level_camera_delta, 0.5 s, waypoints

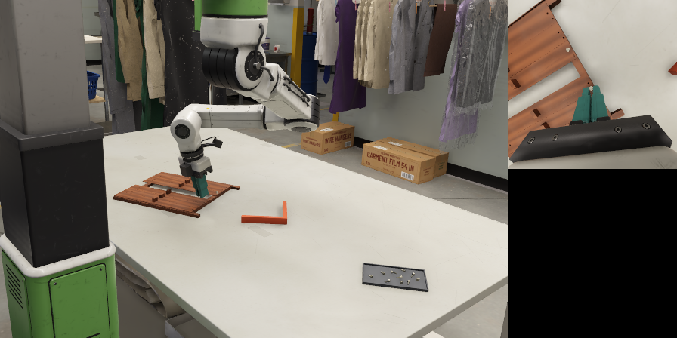R -142 596 1553, 19 97 18, 71 -1 -70, 6. Base. Camera 644, 1 32 95, 100 -3 0

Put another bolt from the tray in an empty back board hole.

R494504504500498500494 B501500500
